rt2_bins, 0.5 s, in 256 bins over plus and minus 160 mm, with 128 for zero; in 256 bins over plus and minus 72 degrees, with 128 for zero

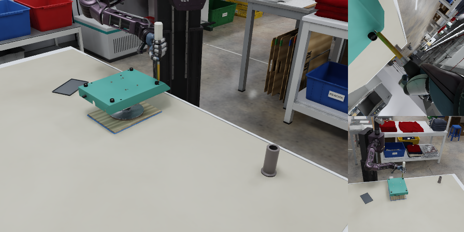R 525 -265 261, 87 -50 -6, 48 86 -16, 0, tips 29 54 86, 17 32 57, 4 30 57, -8 27 53, -18 26 51. Base. Camera 1664 -489 705, -83 22 -51, 25 97 1

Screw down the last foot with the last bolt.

0 128 128 128 128 128 128 255 128 128 128 128 128 128 128 128 128 128 128 128 128 128 128 128 128 128
